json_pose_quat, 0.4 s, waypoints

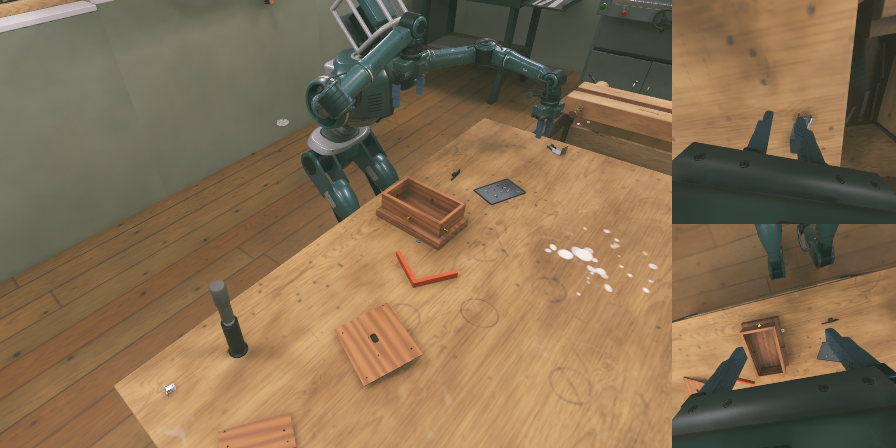R 324 -138 339, 0 0 -100, 0 100 0, 110. L 582 408 66, 8 -3 -100, 39 92 0, 31. Base. Camera 1055 -1195 905, -55 53 -65, 72 69 -5
{"right": {"position": [0.324, -0.138, 0.339], "rotation": [0.001, 0.000, 1.000, 0.001], "gripper": 0.110}, "left": {"position": [0.582, 0.408, 0.066], "rotation": [0.040, 0.198, 0.979, -0.006], "gripper": 0.031}, "base": [0.000, 0.000, 0.000]}

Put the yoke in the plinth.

{"left": {"position": [0.609, 0.438, 0.059], "rotation": [0.124, 0.168, 0.978, -0.022]}}
